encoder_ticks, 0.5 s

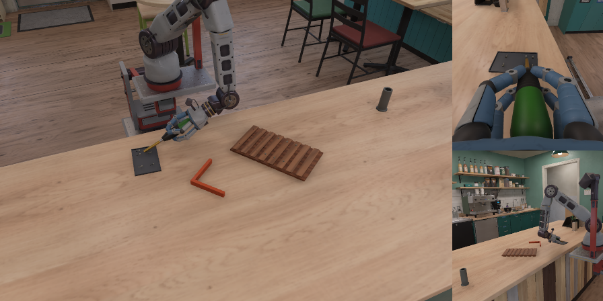R joints -22 44 128 -62 66 -98, 673 -66 69, -3 -89 -46, -100 3 1, 7, tips 20 -10 145, 18 13 146, -18 13 145, -18 -11 145. Torso joints 355. Base. Camera 1757 -284 928, -70 28 -66, 38 93 0
1793,2550,3509,1340,2802,928,7,20,-10,145,18,13,146,-18,13,145,-18,-11,145,355,0,0,2048

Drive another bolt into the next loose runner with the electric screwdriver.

1807,2559,3514,1320,2795,940,0,18,3,138,19,-8,136,-17,-7,135,-17,10,135,355,0,0,2048
